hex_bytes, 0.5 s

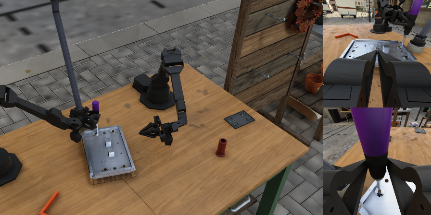R -227 1269 1497, 54 34 77, 82 -1 -58, 31. L -8 1295 1409, -95 20 -23, -24 0 97, 2. Camera 2194, 4 63 78, 100 -7 0

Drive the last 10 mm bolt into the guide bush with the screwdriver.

8478067E88057F281CAEB800800800800800800FFF
